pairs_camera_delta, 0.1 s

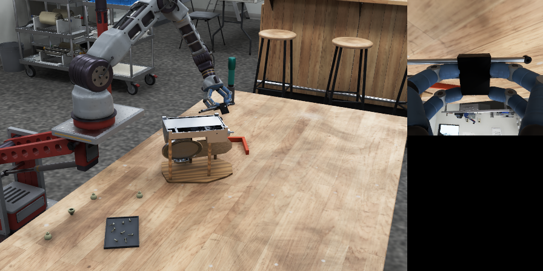R 79 -129 2215, 34 93 -15, 82 -22 53, 33, tips 18 -25 130, 18 24 130, -18 24 130, -18 -25 130. Base. Camera 825, 2 -92 -40

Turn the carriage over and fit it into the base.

position x=+4 y=-3 z=-8 rotation rx=+0.5 ry=-0.2 rz=+0.5 grip=-15 thumb thumb_x=+0 thumb_y=+7 thumb_z=-3 index index_x=+0 index_y=-11 index_z=-4 middle middle_x=+0 middle_y=-11 middle_z=-4 ring ring_x=+0 ring_y=+12 ring_z=-5
